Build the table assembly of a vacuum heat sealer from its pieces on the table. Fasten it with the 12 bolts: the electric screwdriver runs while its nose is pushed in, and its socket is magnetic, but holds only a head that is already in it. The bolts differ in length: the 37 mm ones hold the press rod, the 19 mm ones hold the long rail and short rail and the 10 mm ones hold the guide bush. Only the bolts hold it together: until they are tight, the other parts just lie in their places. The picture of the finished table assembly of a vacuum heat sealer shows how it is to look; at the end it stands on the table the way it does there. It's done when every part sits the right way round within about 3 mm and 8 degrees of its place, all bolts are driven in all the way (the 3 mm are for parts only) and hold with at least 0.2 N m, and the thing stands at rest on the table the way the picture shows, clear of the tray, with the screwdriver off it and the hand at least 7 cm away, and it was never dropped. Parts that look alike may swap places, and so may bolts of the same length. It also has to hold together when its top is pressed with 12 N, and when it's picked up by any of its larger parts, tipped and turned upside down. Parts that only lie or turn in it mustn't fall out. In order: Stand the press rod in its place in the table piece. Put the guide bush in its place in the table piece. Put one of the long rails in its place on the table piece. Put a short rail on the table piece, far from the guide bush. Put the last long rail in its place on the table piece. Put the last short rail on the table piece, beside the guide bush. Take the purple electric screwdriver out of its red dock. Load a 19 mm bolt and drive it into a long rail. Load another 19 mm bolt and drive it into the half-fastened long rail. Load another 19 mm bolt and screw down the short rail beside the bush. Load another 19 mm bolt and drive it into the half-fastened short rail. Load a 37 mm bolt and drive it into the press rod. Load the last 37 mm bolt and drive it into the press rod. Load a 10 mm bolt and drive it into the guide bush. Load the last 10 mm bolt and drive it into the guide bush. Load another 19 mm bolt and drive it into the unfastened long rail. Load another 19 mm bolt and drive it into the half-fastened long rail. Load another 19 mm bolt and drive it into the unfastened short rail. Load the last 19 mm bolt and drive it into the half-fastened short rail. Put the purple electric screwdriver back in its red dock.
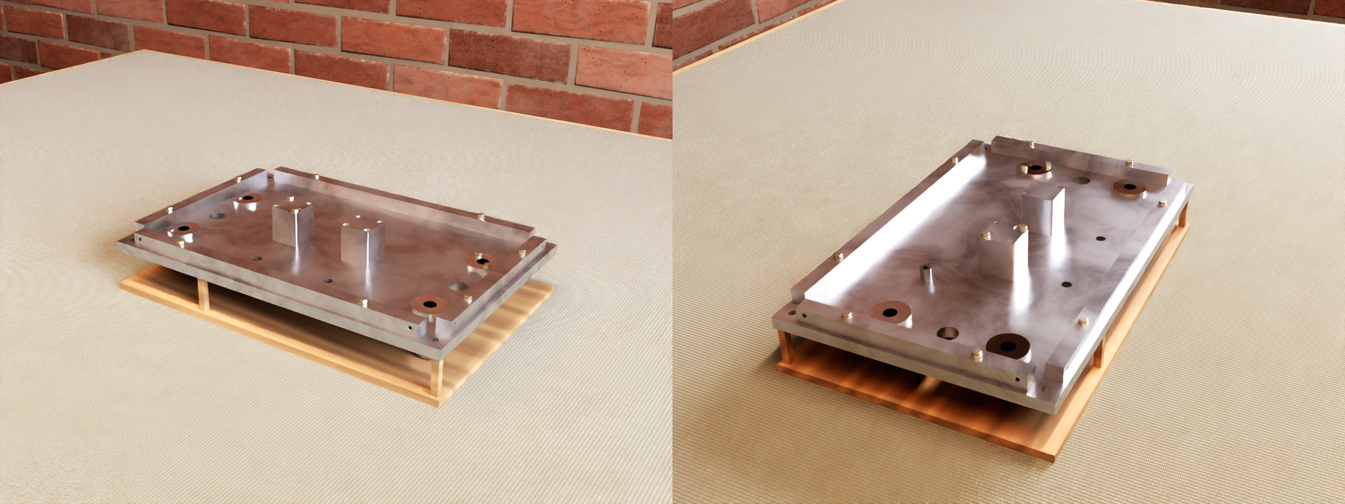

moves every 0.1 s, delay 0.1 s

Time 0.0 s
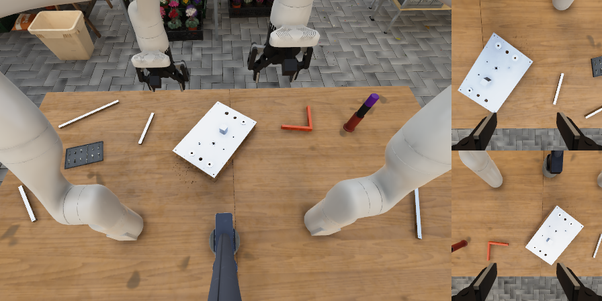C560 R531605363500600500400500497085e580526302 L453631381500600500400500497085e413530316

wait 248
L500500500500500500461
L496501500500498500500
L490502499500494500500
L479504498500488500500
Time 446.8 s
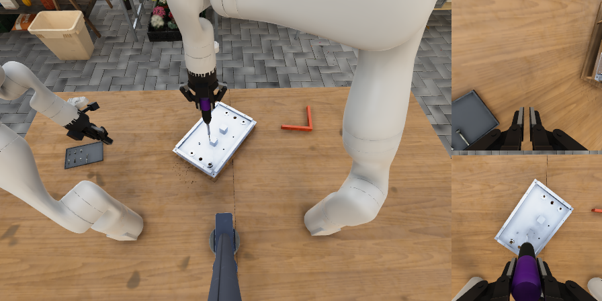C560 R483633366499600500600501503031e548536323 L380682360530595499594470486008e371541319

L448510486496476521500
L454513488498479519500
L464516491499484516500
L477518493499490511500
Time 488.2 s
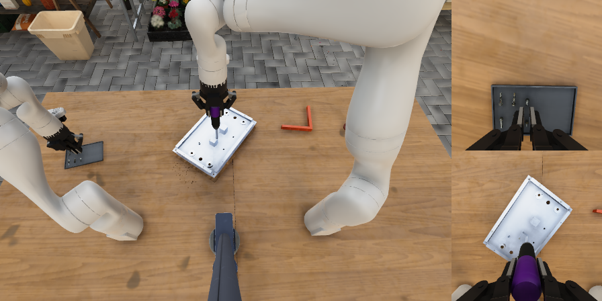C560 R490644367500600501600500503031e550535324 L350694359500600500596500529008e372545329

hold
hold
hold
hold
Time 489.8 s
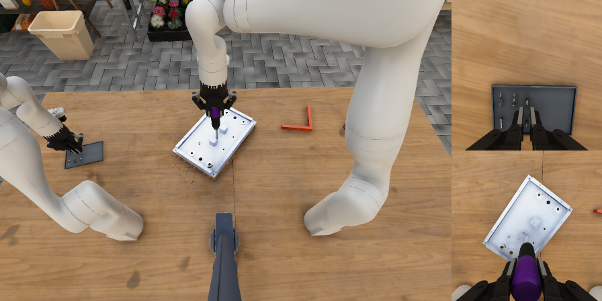C560 R490644367499600501600501503031e551535323 L350694359500600500596500529008e371545329

R500506500
R500507500
hold
hold
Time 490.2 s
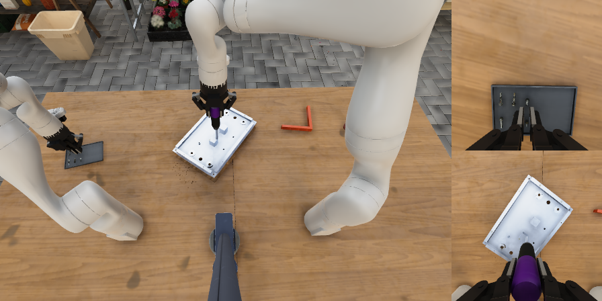C560 R490644367500600501600500503031e550535324 L350694359500600500596500529008e372545329

hold
hold
hold
hold
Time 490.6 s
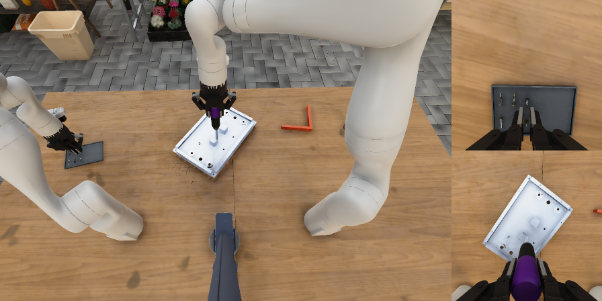C560 R490644367499600501600501503031e550535324 L350694359500600500596500529008e372545329

hold
hold
R501507500
L500502500500503500500
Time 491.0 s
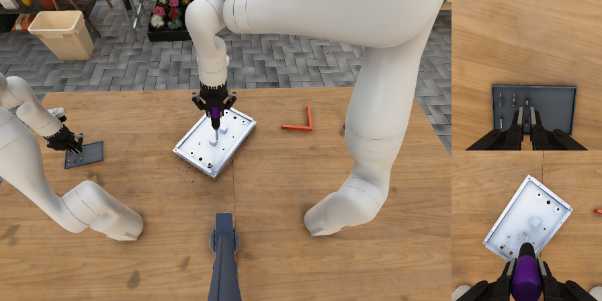C560 R490645367499600501600501503031e550535324 L350694359500600500596500529008e371545329

L500504501500508500500
L500507501500510500500
L499508501500509501500
R500507499 L499508500500505501500
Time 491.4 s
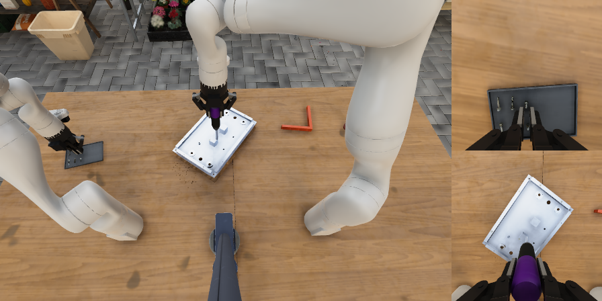C560 R490645367499600501600501503031e550535324 L349696359500600500599500517008e369547330

L500507500500502500500
L500505500
hold
L500502500500500500495
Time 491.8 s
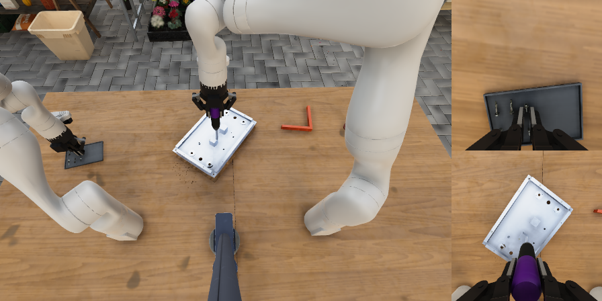C560 R490645367499600501600501503031e550535324 L349698359500600500599500515008e368547331

hold
L500502500500500500495
hold
hold
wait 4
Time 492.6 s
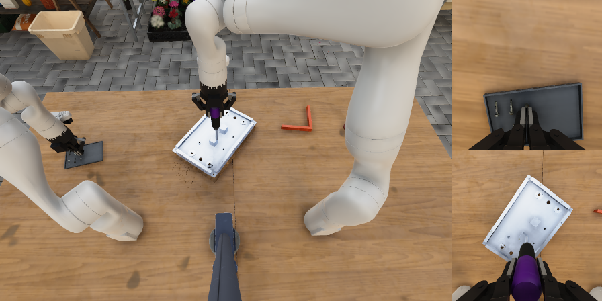C560 R490645367499600501600501503031e550535324 L349698359500600500599500515002e368547331

hold
hold
hold
hold
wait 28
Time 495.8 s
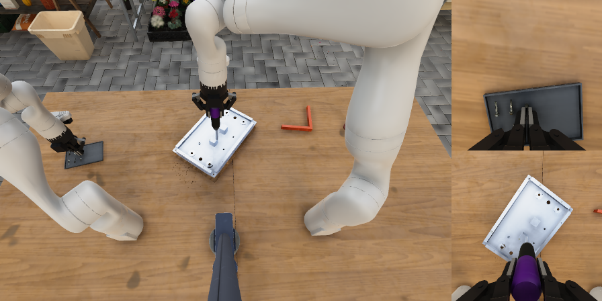C560 R490645367499600501600501503031e550535324 L349698359500600500599500515002e368547331

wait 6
R501506500 L500500500
R500504500 L500495500
R500500500 L502488500
R500494499 L506480502500502498500
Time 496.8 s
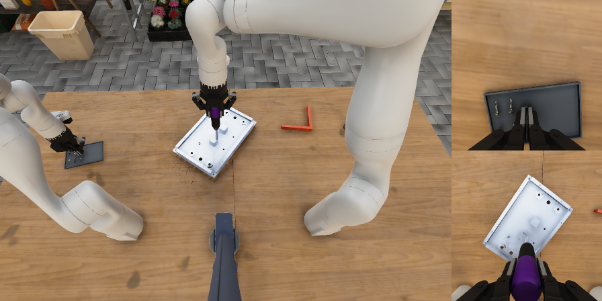C560 R490644367499600501600501503031e550535324 L350696359499600500599500515002e370546329

R500486501 L516478504500507495500
R499475505 L527478507500512491500
R495467514 L539482509500516487500
R493467524 L547487511502519484500
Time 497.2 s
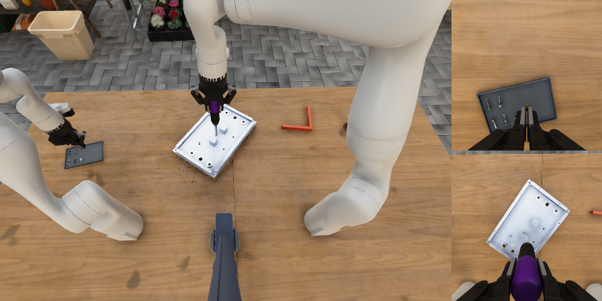C560 R489635369499600501600501503031e551535323 L360687362511599499599489499002e371543323

R490470532 L552490512503522482500
R489476536 L555492511504523480500
R489483530 L555491512506522480500
R493489521 L556490511508521480500
